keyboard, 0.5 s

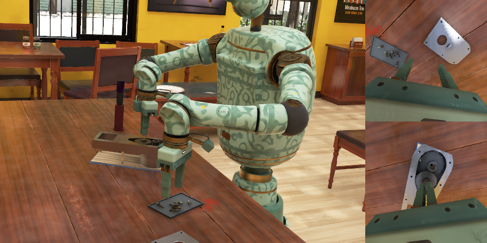R -96 539 1645, -2 100 -1, 40 0 -91, 5. L 16 527 1147, 0 100 1, -43 1 -90, 64. Base. Camera 1423, 2 29 96, 100 -8 0

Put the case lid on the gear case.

R> z2 L> d3 f51 s80 e18
